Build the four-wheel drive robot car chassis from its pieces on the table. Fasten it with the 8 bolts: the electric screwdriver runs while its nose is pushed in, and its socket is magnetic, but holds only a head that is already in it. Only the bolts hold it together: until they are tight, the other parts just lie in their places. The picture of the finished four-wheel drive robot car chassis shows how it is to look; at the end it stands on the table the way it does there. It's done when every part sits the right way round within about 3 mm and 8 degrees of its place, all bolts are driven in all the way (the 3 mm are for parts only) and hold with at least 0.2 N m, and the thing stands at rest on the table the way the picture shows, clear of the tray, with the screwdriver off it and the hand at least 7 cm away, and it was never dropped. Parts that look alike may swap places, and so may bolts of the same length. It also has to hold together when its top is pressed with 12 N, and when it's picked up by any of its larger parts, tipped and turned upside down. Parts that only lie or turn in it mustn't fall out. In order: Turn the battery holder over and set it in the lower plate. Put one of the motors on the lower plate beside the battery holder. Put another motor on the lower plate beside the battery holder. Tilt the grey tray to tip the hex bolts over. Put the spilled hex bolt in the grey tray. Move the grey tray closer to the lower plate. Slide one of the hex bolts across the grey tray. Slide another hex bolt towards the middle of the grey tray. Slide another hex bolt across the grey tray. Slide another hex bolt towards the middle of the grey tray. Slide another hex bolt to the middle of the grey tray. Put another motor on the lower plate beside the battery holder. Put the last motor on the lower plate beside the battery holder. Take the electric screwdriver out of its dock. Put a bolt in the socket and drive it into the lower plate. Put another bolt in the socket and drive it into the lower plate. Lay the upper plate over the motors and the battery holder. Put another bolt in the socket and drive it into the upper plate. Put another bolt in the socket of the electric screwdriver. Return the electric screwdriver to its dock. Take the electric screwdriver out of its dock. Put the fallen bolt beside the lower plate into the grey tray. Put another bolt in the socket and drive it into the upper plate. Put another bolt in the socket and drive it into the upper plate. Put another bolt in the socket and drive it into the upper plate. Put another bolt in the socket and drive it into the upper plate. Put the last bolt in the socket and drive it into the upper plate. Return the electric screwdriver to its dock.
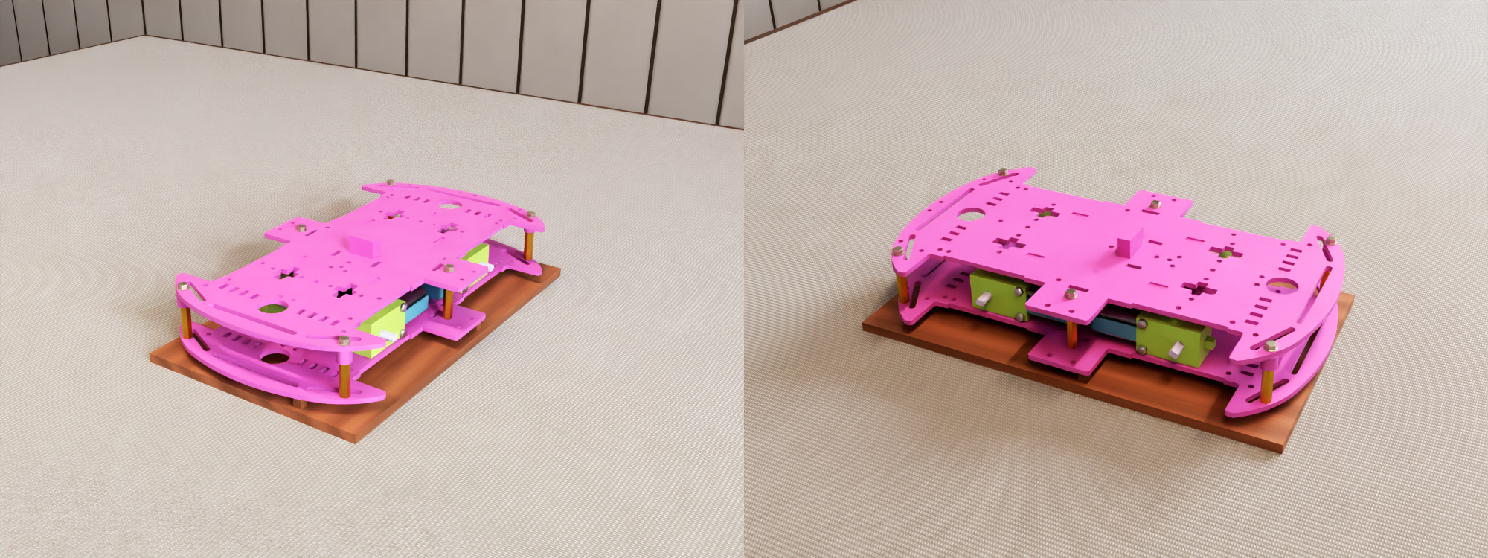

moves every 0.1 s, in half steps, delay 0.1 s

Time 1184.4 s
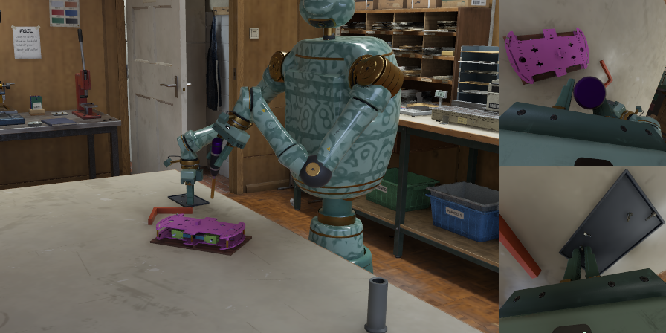C513 R450655771501600500508500600008e496587826 L476601698449586500439464570032e548600664

R502498500500500500504
hold
R498500500
R496498501
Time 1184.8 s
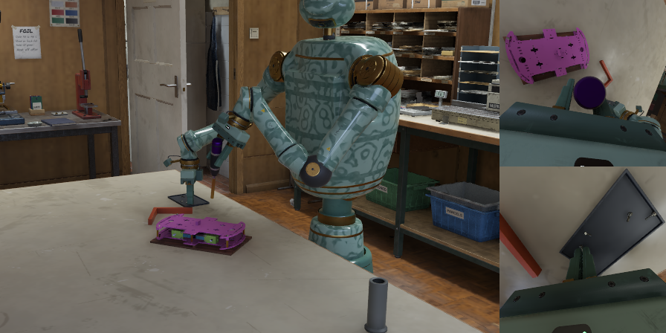C513 R450655771501600500508500600003e496587826 L476601698449586500439464570032e548600664

R494500501
R496502503
hold
hold
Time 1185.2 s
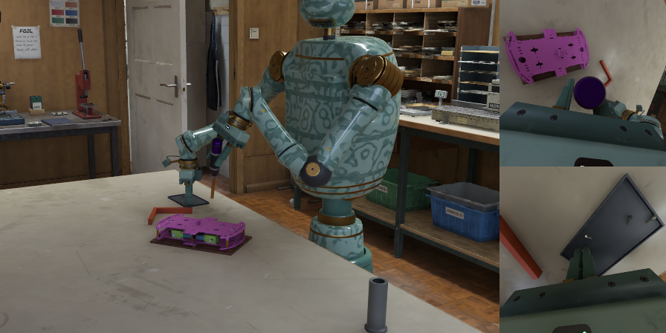C513 R449655771501600500508500600003e495587825 L476601698449586500439464570032e548600664

R500500500500500500497
hold
hold
R502490500500500500507
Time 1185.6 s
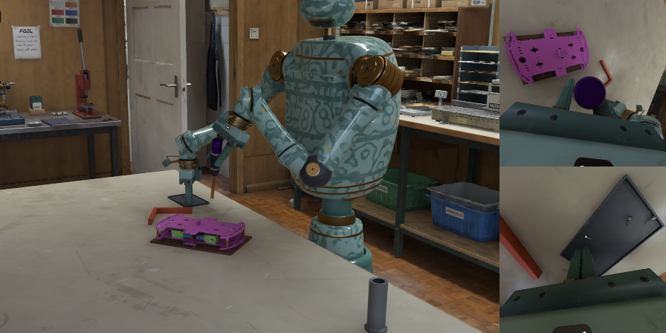C513 R449655771501600500508500600002e495587825 L476601698449586500439464570032e548600664

R502478502
R502468502
R502462500
R500468500
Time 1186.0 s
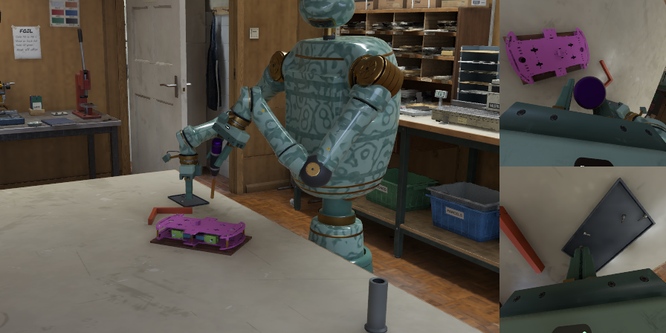C513 R449648771501600500508500600003e494584828 L476601698449586500439464570032e548600664

R498476502
R500486500
hold
hold
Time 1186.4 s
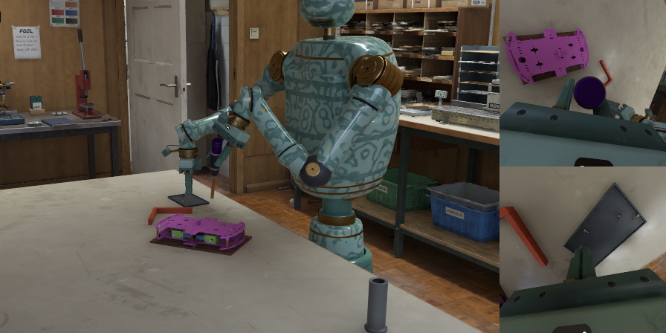C513 R449646771501600500508500600003e493582828 L476601698449586500439464570032e548600664

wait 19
R502498500500504500490
R505498491497520496500 L502500500
R509500482493540493500e505512491 L502504498
R511500476491552491500 L502504498
